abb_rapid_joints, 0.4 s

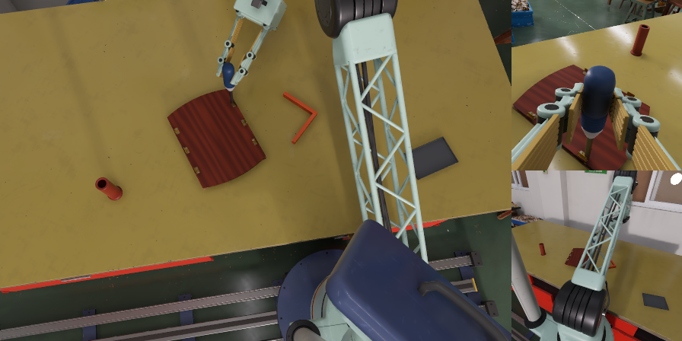R joints -8 54 78 40 97 33, 726 308 193, -68 54 -50, 63 78 0, 35. Torso joints 25. Base. Camera 97 311 1235, 30 -3 -95, -14 -99 -1
MoveAbsJ [-7.7,53.8,77.8,39.5,96.7,33.1], vmax, fine, tool0;
g_MoveTo 35.2;
Set_torso [25.1];
Set_base [0.0,0.0,0.0];

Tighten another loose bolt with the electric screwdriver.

MoveAbsJ [-7.7,53.9,78.0,39.5,96.3,32.9], vmax, fine, tool0;
g_MoveTo 25.8;
